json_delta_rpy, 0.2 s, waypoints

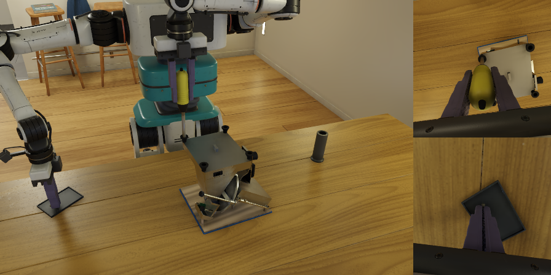R 344 -460 23, 0 0 -100, -100 7 0, 2. L 372 -61 336, 1 0 -100, -1 100 0, 34. Base. Camera 1229 -257 753, -81 25 -53, 30 96 0

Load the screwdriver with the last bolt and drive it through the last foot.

{"right": {"position": {"x": 1.4, "y": 7.9, "z": 19.0}, "rotation": {"roll": 0.0, "pitch": 0.0, "yaw": 5.0}, "grip": 0.00}, "left": {"position": {"x": 0.3, "y": 1.0, "z": 15.0}, "rotation": {"roll": -0.2, "pitch": 0.1, "yaw": -0.1}, "grip": 0.19}, "base": {"forward": -0.1, "left": 0.1, "turn_left": 0.0}}
